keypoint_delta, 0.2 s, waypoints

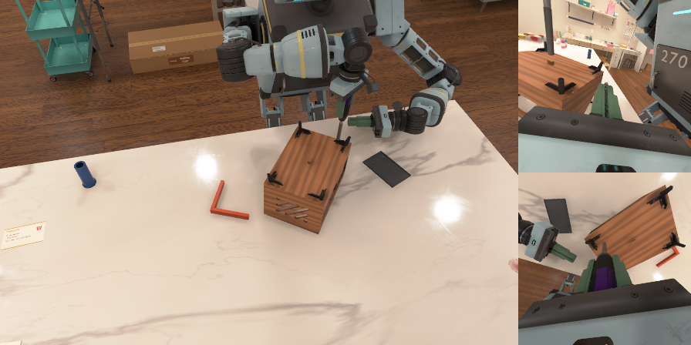R 239 742 865, 1 100 0, -70 0 -72, 29. L 304 884 972, -100 7 6, 6 0 100, 2. Base. Camera 1082, -1 76 65, 100 1 0

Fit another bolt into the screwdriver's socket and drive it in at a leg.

R521500550478500479518500521 L501500500499501504499501495 B499500500
